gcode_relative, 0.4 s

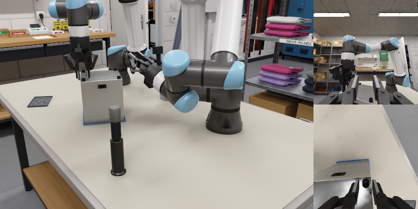R 489 33 981, 0 1 -100, 87 -50 0, 28. L 380 263 1068, 0 -94 34, -100 0 0, 30. Camera 964 1124 1275, -58 -74 -35, -79 62 0

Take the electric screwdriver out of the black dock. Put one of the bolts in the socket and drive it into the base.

T1 G91 G1 X0.2 Y-1.4 Z10.5 A0.0 B0.1 C0.3 S28.0
T2 G91 G1 X4.1 Y4.5 Z-1.1 A2.2 B-0.4 C-0.5 S52.5
